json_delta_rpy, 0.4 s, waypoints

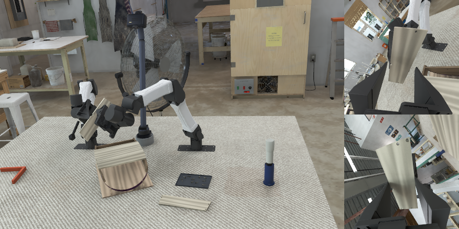R 322 -137 268, 51 85 16, -41 40 -82, 61. L 316 -80 299, -38 -89 -25, -41 40 -82, 69. Camera 1657 535 852, -91 -20 -37, -18 98 -8

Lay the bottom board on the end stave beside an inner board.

{"right": {"grip": 0.76}, "left": {"position": {"x": -9.0, "y": -18.3, "z": -5.1}, "rotation": {"roll": -0.4, "pitch": 0.2, "yaw": 0.6}, "grip": 0.93}}
